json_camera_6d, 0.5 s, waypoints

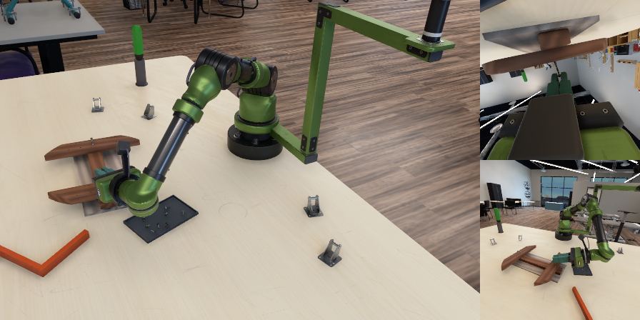R -326 34 1030, -60 -19 77, -79 29 -55, 6. Camera 674, 3 -84 -54
{"arm": {"position": [-0.326, 0.034, 1.030], "rotation": [0.119, 0.939, 0.322, -0.787, 0.287, -0.546], "gripper": 0.006}}

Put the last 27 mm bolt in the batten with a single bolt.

{"arm": {"position": [-0.321, 0.041, 1.027], "rotation": [0.013, 0.892, 0.452, -0.786, 0.289, -0.547], "gripper": 0.000}}
